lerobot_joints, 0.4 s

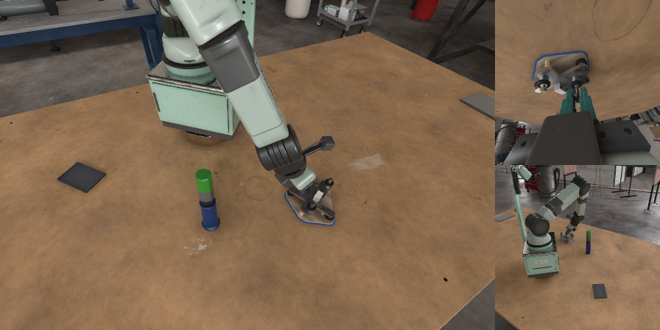R joints -23 57 29 110 19 25 67, 217 363 87, -42 32 -85, -68 -73 6, 13. Camera 656 318 605, -65 -16 -75, -27 96 3
{"j1.pos": -23.5, "j2.pos": 57.2, "j3.pos": 28.7, "j4.pos": 109.7, "j5.pos": 19.2, "j6.pos": 24.8, "j7.pos": 67.3, "grip.pos": 14}

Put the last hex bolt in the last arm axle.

{"j1.pos": -22.8, "j2.pos": 59.0, "j3.pos": 28.7, "j4.pos": 108.8, "j5.pos": 19.1, "j6.pos": 24.8, "j7.pos": 66.3, "grip.pos": 0}
